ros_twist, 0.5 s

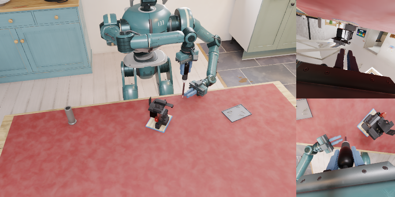R 357 149 276, 1 1 -100, 34 -94 0, 34. L 339 182 86, 49 -87 -1, 87 49 4, 11. Base. Camera 1342 -214 1029, -73 12 -68, 17 99 -1

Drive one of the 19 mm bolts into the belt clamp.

right_twist: {linear: {x: 0.016, y: -0.069, z: 0.103}, angular: {x: 0.00, y: 0.00, z: 0.00}}
right_gripper: {position: 0.000}
left_twist: {linear: {x: -0.002, y: 0.138, z: 0.015}, angular: {x: 0.63, y: -1.02, z: -0.32}}
left_gripper: {position: 0.011}
cmd_vel: {linear: {x: 0.000, y: 0.000}, angular: {z: 0.000}}
